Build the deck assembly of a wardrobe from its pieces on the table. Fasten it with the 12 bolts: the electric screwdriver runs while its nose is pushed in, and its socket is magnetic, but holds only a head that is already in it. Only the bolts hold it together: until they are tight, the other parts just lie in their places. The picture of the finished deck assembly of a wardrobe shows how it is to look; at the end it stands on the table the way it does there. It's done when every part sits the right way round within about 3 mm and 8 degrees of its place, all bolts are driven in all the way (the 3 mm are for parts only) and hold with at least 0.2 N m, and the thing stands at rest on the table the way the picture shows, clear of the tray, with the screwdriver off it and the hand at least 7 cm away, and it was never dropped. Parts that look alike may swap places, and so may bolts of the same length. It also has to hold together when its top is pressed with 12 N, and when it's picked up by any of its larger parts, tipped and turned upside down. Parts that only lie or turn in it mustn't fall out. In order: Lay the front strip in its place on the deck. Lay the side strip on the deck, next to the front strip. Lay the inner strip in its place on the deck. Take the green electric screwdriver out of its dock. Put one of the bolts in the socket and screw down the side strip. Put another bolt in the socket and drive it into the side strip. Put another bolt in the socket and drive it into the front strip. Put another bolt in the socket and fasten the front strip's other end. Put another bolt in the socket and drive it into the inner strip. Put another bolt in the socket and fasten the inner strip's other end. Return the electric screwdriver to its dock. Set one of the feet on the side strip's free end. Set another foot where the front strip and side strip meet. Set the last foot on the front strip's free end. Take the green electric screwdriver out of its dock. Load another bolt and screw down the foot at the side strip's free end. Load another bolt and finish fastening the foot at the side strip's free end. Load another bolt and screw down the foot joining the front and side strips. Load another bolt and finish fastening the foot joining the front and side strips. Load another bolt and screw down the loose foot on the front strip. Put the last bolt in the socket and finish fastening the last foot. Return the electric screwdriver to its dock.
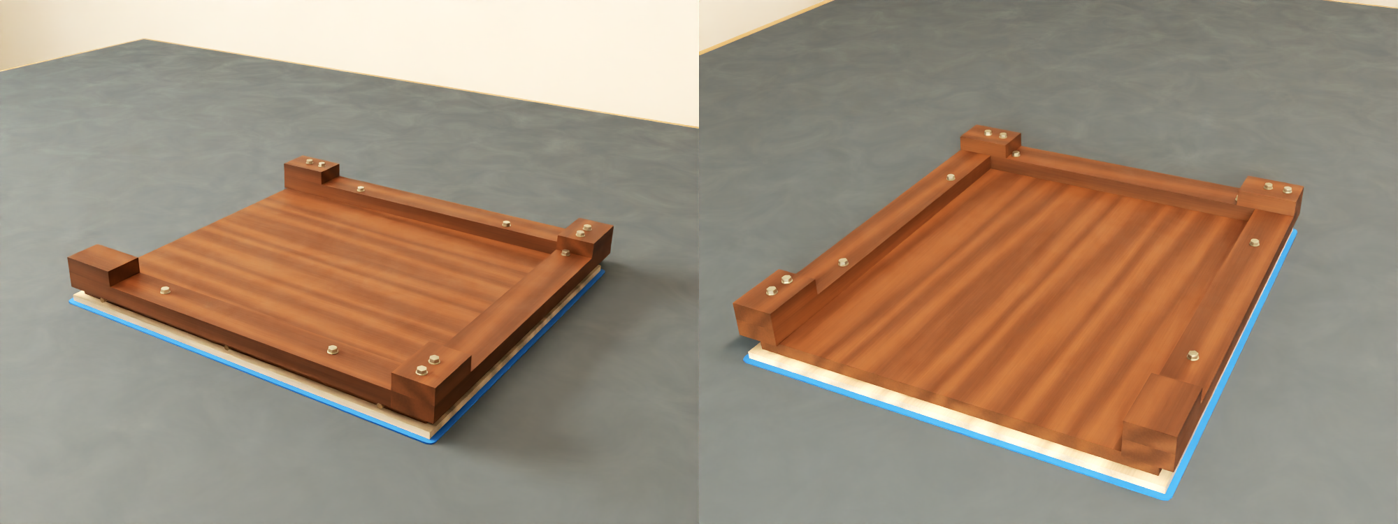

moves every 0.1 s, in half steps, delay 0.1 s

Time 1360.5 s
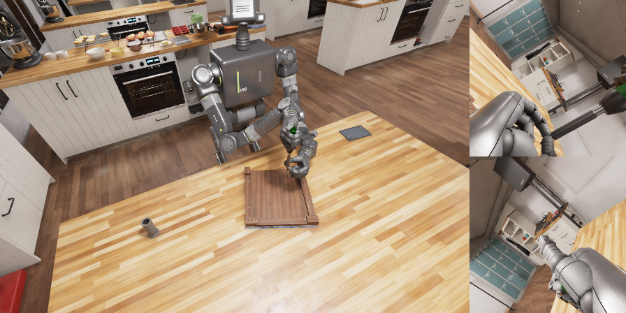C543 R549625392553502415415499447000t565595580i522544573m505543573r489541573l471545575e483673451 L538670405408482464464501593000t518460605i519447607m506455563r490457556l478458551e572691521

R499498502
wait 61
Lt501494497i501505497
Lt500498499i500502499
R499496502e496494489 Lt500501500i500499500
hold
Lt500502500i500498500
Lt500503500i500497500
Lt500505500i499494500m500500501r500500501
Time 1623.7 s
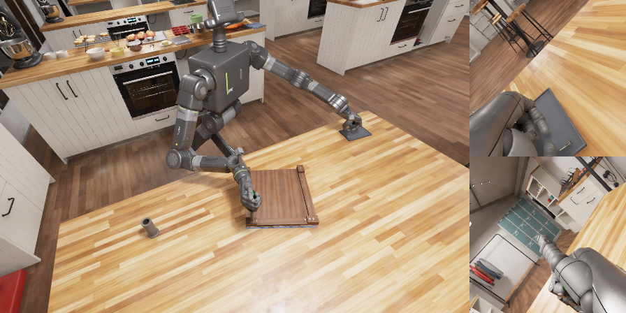C543 R515664361583503444445497417000t566595580i522541571m505541571r489538570l471544574e421683440 L645706501504600502402505481003t518467607i518440608m507457575r490460566l479461559e582656567

hold
hold
hold
hold
hold
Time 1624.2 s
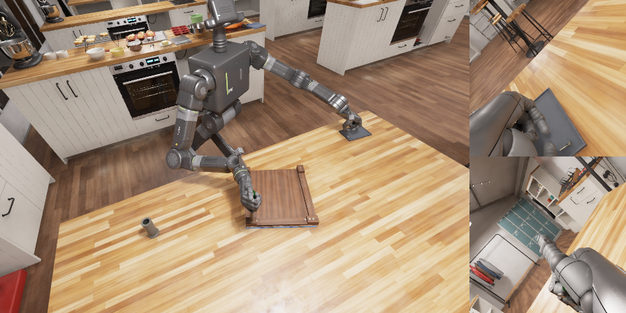C543 R515664361583503444445497417000t566595580i522541571m505541571r489538570l471544574e421683440 L645706501504600502402505481003t518467607i518440608m507457575r490460566l479461559e582656567

hold
hold
hold
hold
hold
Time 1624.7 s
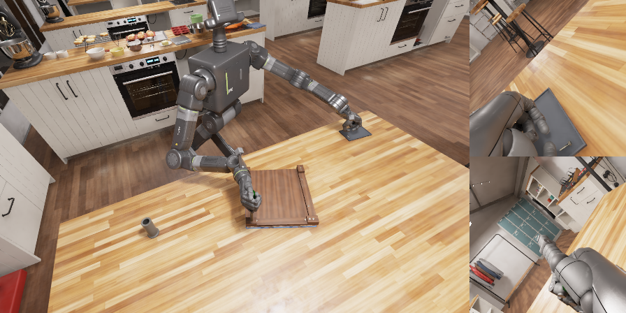C543 R515664361583503444445497417000t566595580i522541571m505541571r489538570l471544574e421683440 L645706501504600502402505481003t518467607i518440608m507457575r490460566l479461559e582656567

hold
hold
hold
hold
hold
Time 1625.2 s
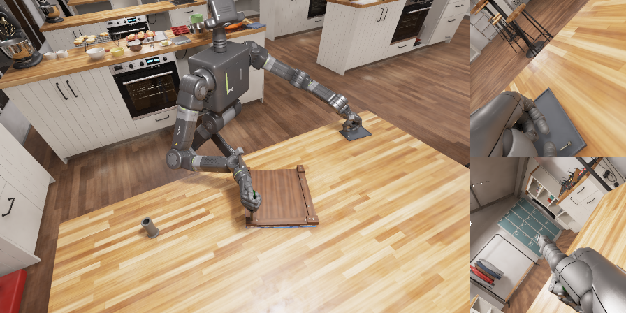C543 R515664361583503444445497417000t566595580i522541571m505541571r489538570l471544574e421683440 L645706501504600502402505481003t518467607i518440608m507457575r490460566l479461559e582656567

hold
hold
hold
hold
hold
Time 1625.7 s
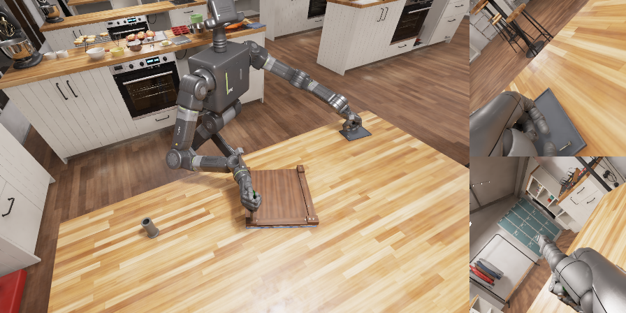C543 R515664361583503444445497417000t566595580i522541571m505541571r489538570l471544574e421683440 L645706501504600502402505481003t518467607i518440608m507457575r490460566l479461559e582656567

hold
hold
R498506499 L502508496
R498502499 L504520495499500497500
R499494497 L504536495499502497500
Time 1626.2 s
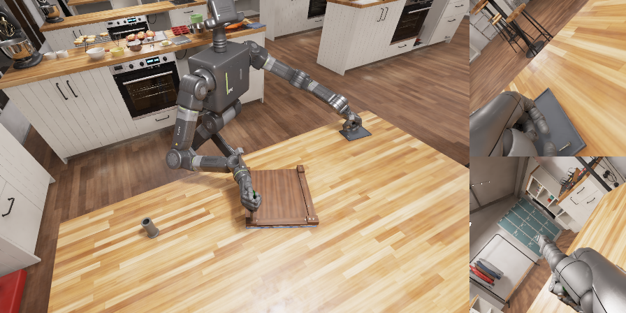C543 R515664361583503444445497417000t566595580i522541571m505541571r489538570l471544574e421683440 L645706500505600501402505482003t518467607i518440608m507457575r490460566l479461559e582656566

R501486498 L503546497e494510493
R501480498 L501540498500502500500
R500474500 L500524500
R499476502 L499508502
hold
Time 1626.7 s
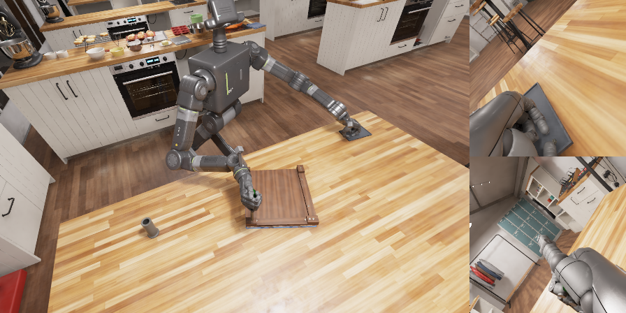C543 R515661360583502444444498417000t565595580i522541571m505541571r489538570l471544574e421682438 L646715499505600501402505483003t518467607i518440608m507457575r490460566l479461559e581658564

hold
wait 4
L499500502
L501500503
L507502503
L514502504t499499500
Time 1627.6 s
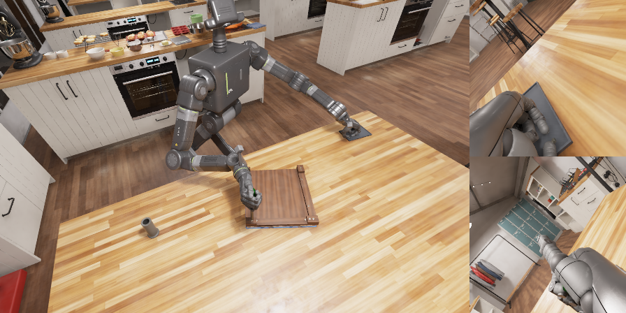C543 R515660360583502444444498417000t565595580i522541571m505541571r489538570l471544574e422682438 L646715500505600501402505483003t518466606i518440608m507457575r490460566l479461559e581658564

L517502506
L517500506
L519498507
L518498504
L517502506t501501500
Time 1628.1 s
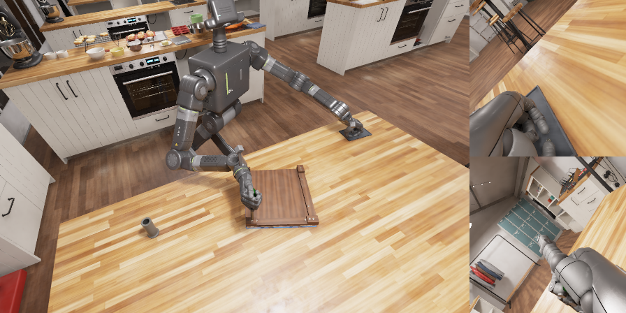C543 R515660360583502444444498417000t565595580i522541571m505541571r489538570l471544574e422682438 L650716500505600501402505483002t517466606i518440608m507457575r490460566l479461559e581658563

L515502505
hold
hold
L501500503
hold
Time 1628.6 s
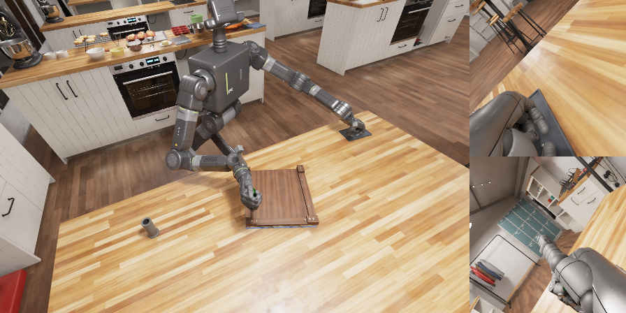C543 R515660360583502444444498417000t565595580i522541571m505541571r489538570l471544574e422682438 L653716501505600501402505483003t518466606i518440608m507457575r490460566l479461559e581657561

hold
Le479534488
L499498502
L498494504
L498482504
L494466504
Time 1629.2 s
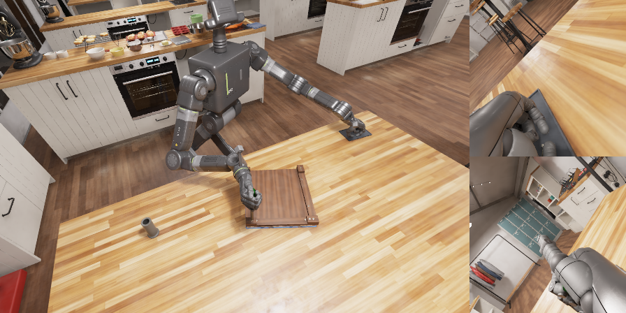C543 R515660360583502444444498417000t565595580i522541571m505541571r489538570l471544574e422682438 L653716501505600501402505483003t518466606i518440608m507457575r490460566l479461559e579661560

L491458505
L489460504
L492470503
hold
L499492502
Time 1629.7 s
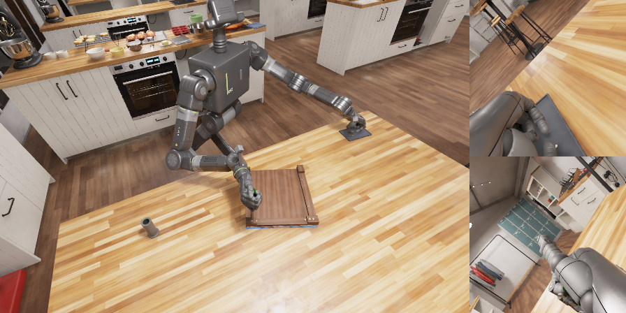C543 R515660360583502444445498417000t565595580i522541571m505541571r489538570l471544574e422682438 L651708501506600501402506483003t518466606i518440608m507457575r490460566l479461559e580660563

hold
hold
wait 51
L497500501500498500500
L497502503500492500500
L494506504500484500500
